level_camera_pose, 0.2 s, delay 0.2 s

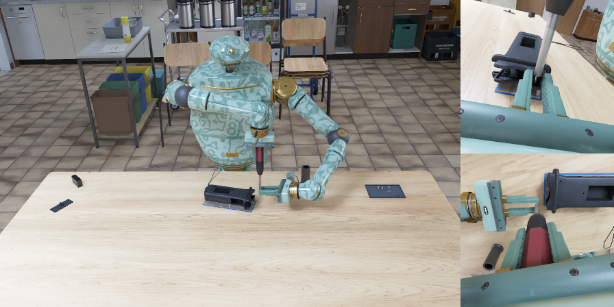R 83 865 1499, 0 100 3, -100 0 8, 30. L 92 1009 1500, -94 16 30, 31 0 95, 15. Base. Camera 1078, -2 48 87, 100 4 0
R521716625500600503400500508030 L523752625406516530531500595015 B500500500

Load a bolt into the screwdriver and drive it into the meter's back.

R520716625500600503400500508000 L526752624406517531531497595015
